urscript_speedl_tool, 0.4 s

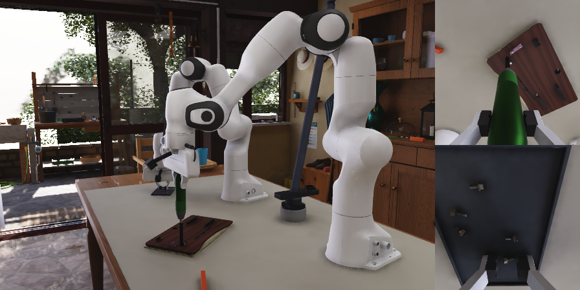R -283 470 1852, -1 100 0, -100 -1 9, 20. L -117 268 1110, -3 100 0, -49 -1 87, 33. Camera 487, 0 14 99, 100 1 0

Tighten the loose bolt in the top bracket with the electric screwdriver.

speedl(in_tool([0.000, 0.000, -0.015, 0.00, 0.00, -0.04]), a=5) # right
rq_move(202) # right
speedl(in_tool([0.000, 0.000, 0.000, 0.00, 0.00, 0.00]), a=5) # left
rq_move(255) # left
